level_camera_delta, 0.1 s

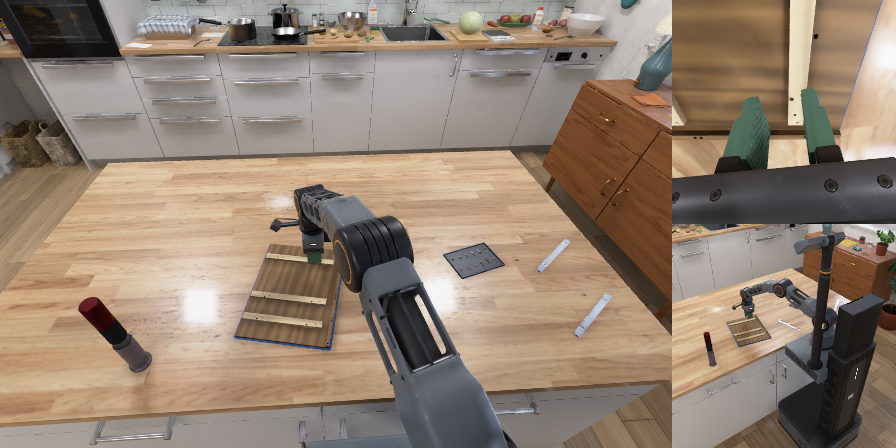R -60 681 615, 0 100 0, -5 0 100, 30. Base. Camera 743, 0 68 73, 100 0 0

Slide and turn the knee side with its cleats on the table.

R511494485500467499494 B500500500
